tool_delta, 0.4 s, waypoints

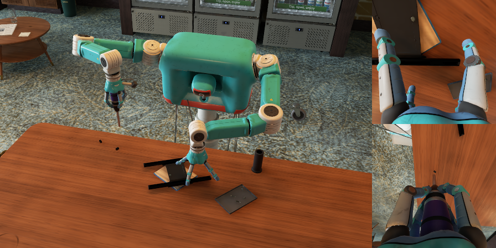R -293 896 1396, 1 100 2, -81 2 -58, 23, tips 0 -15 122, 18 0 122, 0 21 122, -18 0 122. L 53 1090 1174, 0 100 0, 52 0 86, 126, tips 0 73 123, 93 0 111, 0 -72 123, -96 0 108. Base. Camera 1156, 0 58 81, 100 -1 0

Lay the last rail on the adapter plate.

R500500499500500500485t501518490i461507463m501459460r533509475 L500500491t500499500i503500498m500500500r501500501 B500500500
